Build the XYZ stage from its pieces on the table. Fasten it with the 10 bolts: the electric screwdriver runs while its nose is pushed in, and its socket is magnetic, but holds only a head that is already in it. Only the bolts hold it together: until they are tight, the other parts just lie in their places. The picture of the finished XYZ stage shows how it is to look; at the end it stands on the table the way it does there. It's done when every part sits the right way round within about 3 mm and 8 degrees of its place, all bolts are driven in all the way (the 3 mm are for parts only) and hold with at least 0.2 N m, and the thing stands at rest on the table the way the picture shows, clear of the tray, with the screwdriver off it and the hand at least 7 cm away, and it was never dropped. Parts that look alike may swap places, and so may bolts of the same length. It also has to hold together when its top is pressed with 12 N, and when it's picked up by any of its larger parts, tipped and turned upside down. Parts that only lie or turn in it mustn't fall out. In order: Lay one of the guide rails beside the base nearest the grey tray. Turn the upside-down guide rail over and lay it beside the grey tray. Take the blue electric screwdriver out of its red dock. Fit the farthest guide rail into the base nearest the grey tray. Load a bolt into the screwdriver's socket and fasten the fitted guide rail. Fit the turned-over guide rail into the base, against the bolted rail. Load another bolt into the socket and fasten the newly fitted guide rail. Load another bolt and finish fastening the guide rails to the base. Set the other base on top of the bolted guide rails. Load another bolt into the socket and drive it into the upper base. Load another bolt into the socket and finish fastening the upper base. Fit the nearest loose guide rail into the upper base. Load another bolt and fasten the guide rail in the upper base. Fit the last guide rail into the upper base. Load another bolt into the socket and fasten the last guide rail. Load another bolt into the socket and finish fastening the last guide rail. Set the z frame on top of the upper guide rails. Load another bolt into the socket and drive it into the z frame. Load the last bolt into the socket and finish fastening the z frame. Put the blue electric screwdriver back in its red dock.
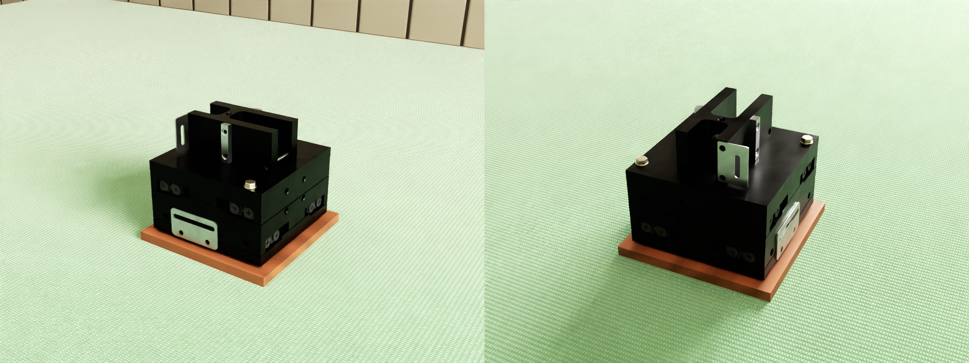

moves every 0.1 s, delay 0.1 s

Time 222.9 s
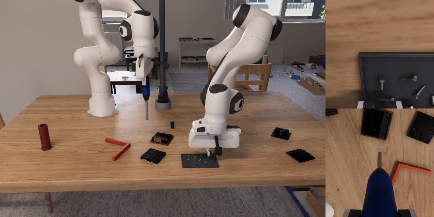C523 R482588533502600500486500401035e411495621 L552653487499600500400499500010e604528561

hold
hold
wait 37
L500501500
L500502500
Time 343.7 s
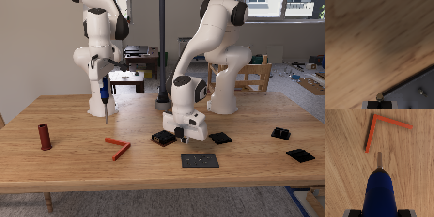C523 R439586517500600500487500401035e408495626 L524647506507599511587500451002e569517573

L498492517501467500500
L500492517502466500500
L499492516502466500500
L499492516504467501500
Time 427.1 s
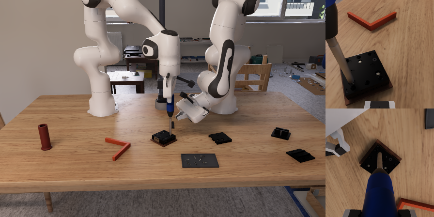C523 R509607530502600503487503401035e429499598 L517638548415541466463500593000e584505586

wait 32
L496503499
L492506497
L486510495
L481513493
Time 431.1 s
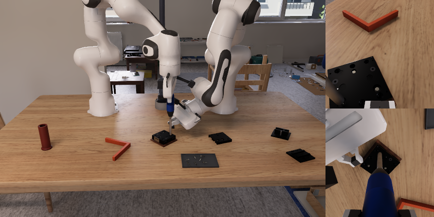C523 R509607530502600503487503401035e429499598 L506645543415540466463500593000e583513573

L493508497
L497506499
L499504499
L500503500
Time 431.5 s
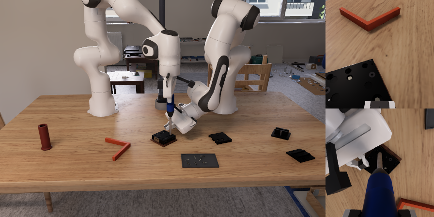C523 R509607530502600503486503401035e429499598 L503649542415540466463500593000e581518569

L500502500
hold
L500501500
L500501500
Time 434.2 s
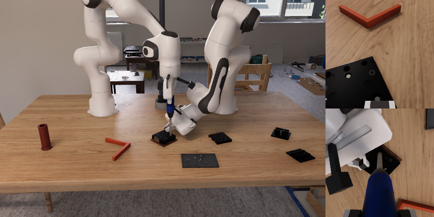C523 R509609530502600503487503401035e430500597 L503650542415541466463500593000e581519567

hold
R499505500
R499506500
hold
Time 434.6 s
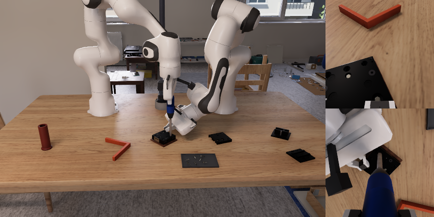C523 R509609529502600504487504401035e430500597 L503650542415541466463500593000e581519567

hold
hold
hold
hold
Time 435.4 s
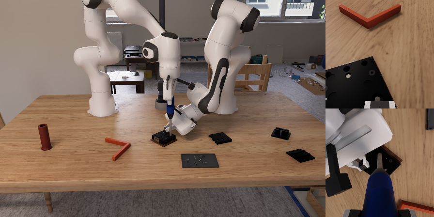C523 R509609530502600503487504401035e430500597 L503650542415541466463500593000e581519567

hold
hold
R499506501
hold
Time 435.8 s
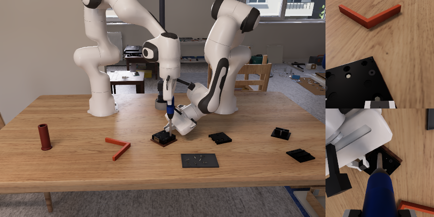C523 R509610529502600504487504401035e430500596 L503650542415541466463500593000e581519567

hold
R500506500
hold
R499506500
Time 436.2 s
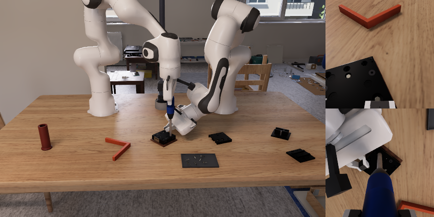C523 R509610529502600504487504401035e430500596 L503650542415541466463500593000e581519567

hold
R499506501
hold
hold
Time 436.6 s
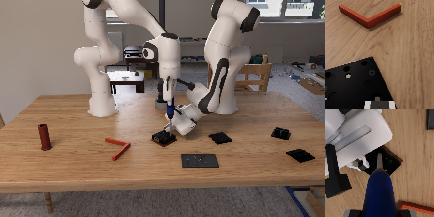C523 R509610529502600504487504401035e430500596 L503650542415541466463500593000e581519567

hold
hold
hold
hold
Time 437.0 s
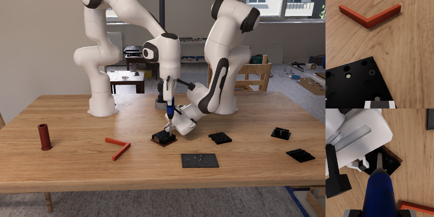C523 R509610530502600503487504401035e430500596 L503650542415541466463500593000e581519567

hold
hold
R499506500
hold
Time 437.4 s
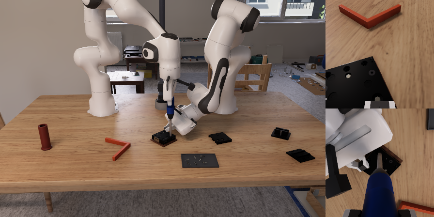C523 R509610530502600503487504401035e430500596 L503650542415541466463500593000e581519567

hold
hold
hold
hold
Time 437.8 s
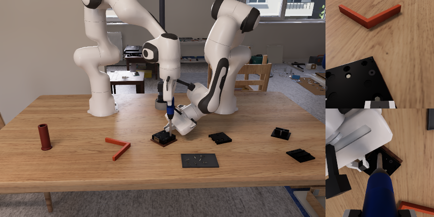C523 R509610529502600504487504401035e430500596 L503650542415541466463500593000e581519567

hold
hold
hold
hold
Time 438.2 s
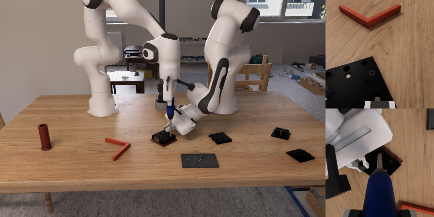C523 R509610529502600504487504401035e430500596 L503650542415541466463500593000e581519567

hold
hold
hold
hold
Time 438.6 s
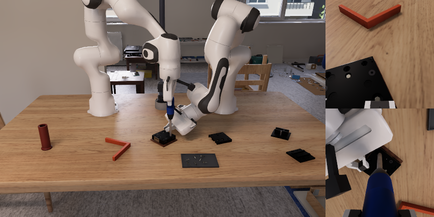C523 R509610529502600504487504401035e430500596 L503650542415541466463500593000e581519567

hold
R499505500
hold
R499506500
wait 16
R499505501
R499502501
R499498501
R499493500
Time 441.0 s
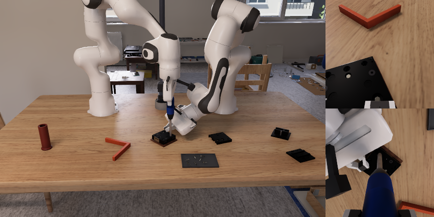C523 R509610530502600503487504401035e430500596 L503650542415541466463500593000e581519567

R499490500
R500483499
R500481500
R500482500
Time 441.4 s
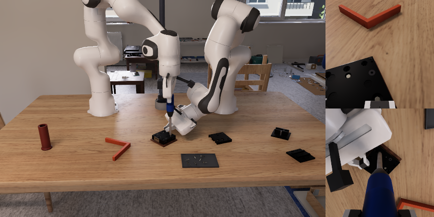C523 R509606530502600503486503401035e429499598 L503650542415541466463500593000e581519567

R497484500 L501502501
R489485500 L504499502
R477486502 L506494503
R463487503 L508485504
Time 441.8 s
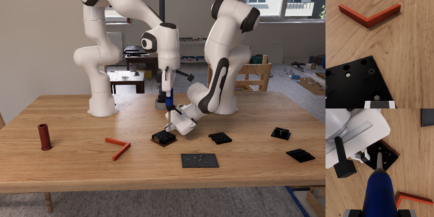C523 R507599530502600503487503401035e427498603 L503650542415541466463500593000e581519568

R452487504500500501500 L511481505500501498540
R448488504 L517484502501505494540
R447489503499500501500 L521490499503510488540
R447490503 L527496495505515481535
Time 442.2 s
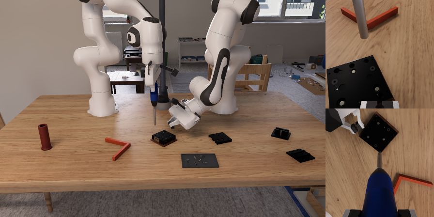C523 R488594531502600503487503401035e418495615 L508644544416545469465501594012e582511577

R448490503 L531500492505519476500
R450490503500501502500 L533502489504520475500
R453490504 L532501488501520476500
R453490504499500501500 L533502487499520477500e494494512
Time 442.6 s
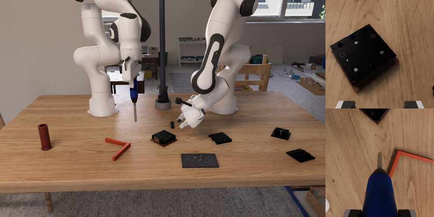C523 R466590532502600501487502401035e410495629 L521643541429570493491501600047e582506585

R452490503499500501500 L535503487497522478500e490495512
R455491503 L539503487496524479500
R462492502 L544502487494527479500
R474495502 L548502485492529482500
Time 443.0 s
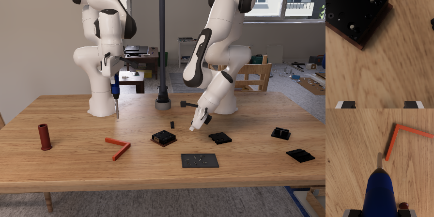C523 R446587534501600500487500401035e405498641 L536644536455589510524501597047e580504589

R488497501 L549502483492530485500
R497499500 L550502482492531488500
R499499499 L550502482492533490500
L552501482493533493500
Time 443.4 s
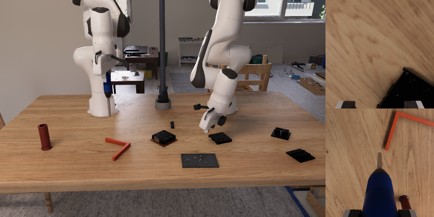C523 R439585534500600500486500401035e403499644 L557645529482597514565501576047e583503589

L553501483495533496500
L553500483496533497500
L552500482497533498500
L552500482498533499500
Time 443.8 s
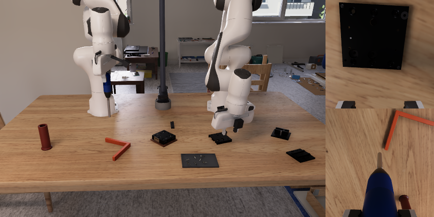C523 R439585534500600500486500401035e403499644 L579645521496599511594500535047e589504587

L553501483499533500500
L553501484500533500500
L553501484500533499500
L551502483500533499500
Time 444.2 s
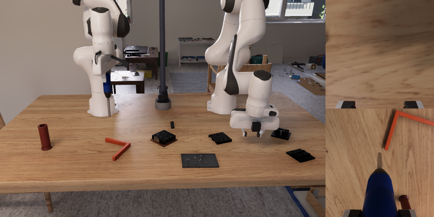C523 R439585534500600500486500401035e403499644 L602645514501599510599500484047e596506584

L549502481499532500500
L549502481498532501500
L551501482497533502500
L550501482496532503500
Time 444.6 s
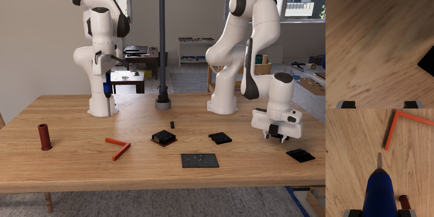C523 R439585534500600500486500401035e403499644 L624646506506600508579500438047e605510580

L548503483496531505500
L537508486496525505500
L526513490497516504500
L512514494498508502500
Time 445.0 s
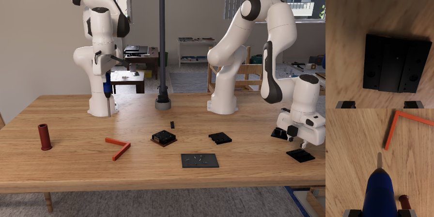C523 R439585534500600500486500401035e403499644 L644647499502600501543500410047e617515578

L505511498
L501506500499500500500
L500503500
hold
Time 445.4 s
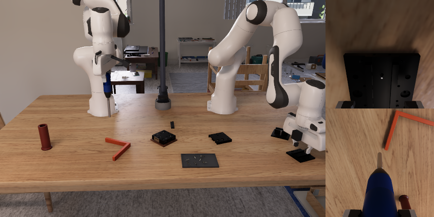C523 R439585534500600500486500401035e403499644 L647652498500600499536499407047e621519575

L499500500
hold
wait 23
L501501500
L501503499
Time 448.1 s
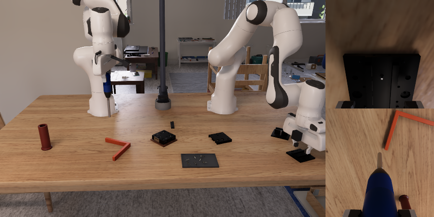C523 R439585534500600500486500401035e403499644 L647652498500600499536499407047e621519575

L501505499
L501506499
L501506500
L500505500
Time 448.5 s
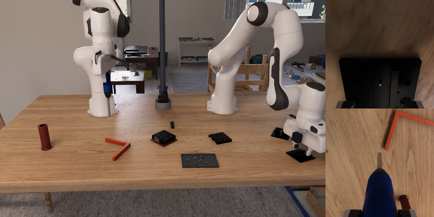C523 R439585534500600500486500401035e403499644 L648654497500600499536499407047e622520574

L500504500
L500504499
L501504500
L500503500
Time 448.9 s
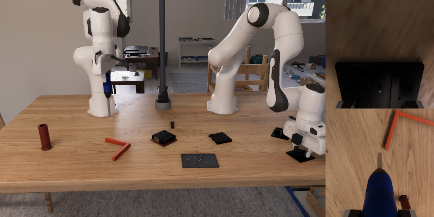C523 R439585534500600500486500401035e403499644 L648656497500600499536499407047e622522573

L500503500
hold
L500502500
L500501500
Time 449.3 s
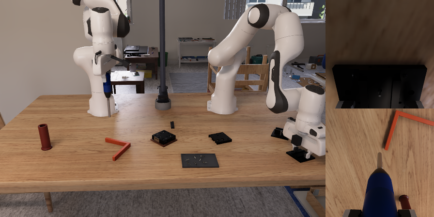C523 R439585534500600500486500401035e403499644 L648657497500600499536499407047e623522573

L500502501
hold
hold
hold
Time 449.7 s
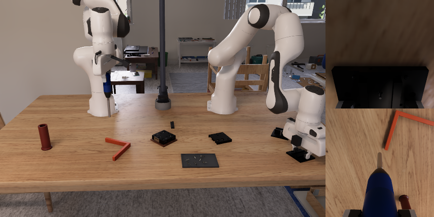C523 R439585534500600500486500401035e403499644 L648658497500600499536499407047e623523572

hold
hold
hold
hold
L500500500500500500477
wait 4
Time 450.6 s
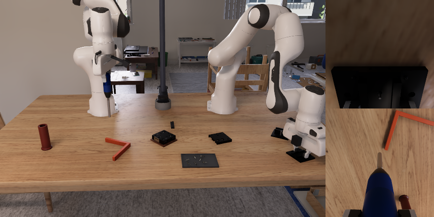C523 R439585534500600500486500401035e403499644 L648658497500600499536499407034e623523572

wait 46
L500499500
L500496500
L500492500
L496487501500499500500
L489484502
L474486504500498500500
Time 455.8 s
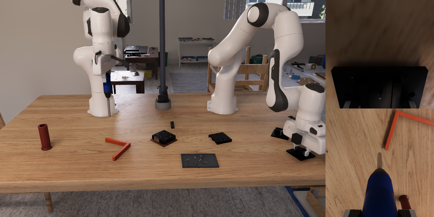C523 R439585534500600500486500401035e403499644 L647655498500600499537499407034e622521574

L461491507500497500500
L453495510500497500500
L450496511500497500500
L448496512501497500500
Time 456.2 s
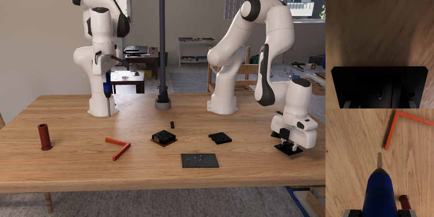C523 R439585534500600500486501401035e403499644 L633651501500600498541499409034e615515577

L447495513501497500500
L447495513500496500500
L447496513500496501500
L447497513501497501500
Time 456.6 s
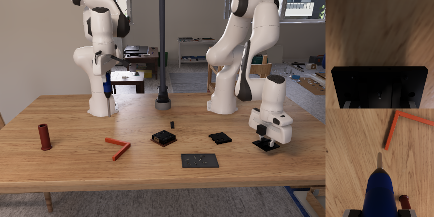C523 R439585534500600500486501401035e403499644 L610649506500600498546498411034e604510579

L447496512501497501500
L447495512500497500500
L447495513500497500500
L447495513500497500500
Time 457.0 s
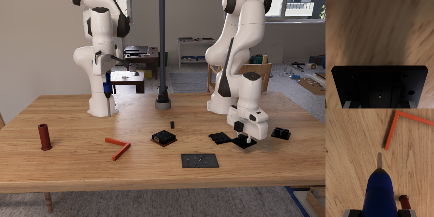C523 R439585534500600500486501401035e403499644 L587647511500600499551499414033e595507582

L446495514500496500500
L447495514500496500500
L447495513500497501500
L447495513500497501500
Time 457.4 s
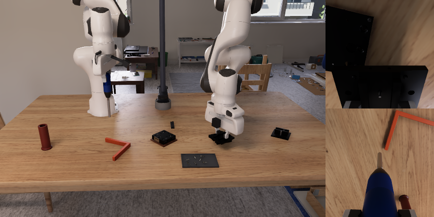C523 R439585534500600500486500401035e403499644 L564645517500600498556499417033e587505585

L447495513500497500500
L448495513500497500500
L448495512500496501500
L447495513500496501500
